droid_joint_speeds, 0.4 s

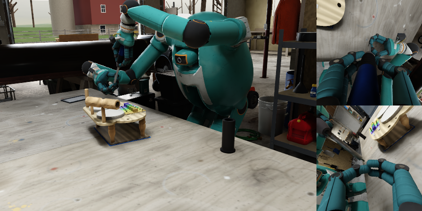R joints 42 36 1 94 -73 89 -106, 472 -129 123, -8 95 -30, 66 -18 -73, 0, tips 0 -5 128, 12 3 129, -12 4 130. L joints 105 40 -53 98 -85 83 1, 470 -72 246, 0 -45 -89, 18 -88 44, 17, tips 0 17 145, 12 -18 146, -12 -14 147. Torso joints 415. Base. Camera 1105 1008 383, -59 -76 -26, -79 62 -3

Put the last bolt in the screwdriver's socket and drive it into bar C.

[0.00, 0.00, 0.00, 0.00, 0.00, 0.00, 0.00, 1.00, 0.000, 0.000, 0.000, 0.000, 0.000, 0.000, 0.000, 0.000, 0.000, 0.04, 0.09, -0.01, -0.10, 0.08, 0.15, 0.02, 0.98, 0.000, 0.000, 0.000, 0.000, 0.000, 0.000, 0.000, 0.000, 0.000, 0.000, 0.000, 0.000, 0.000]
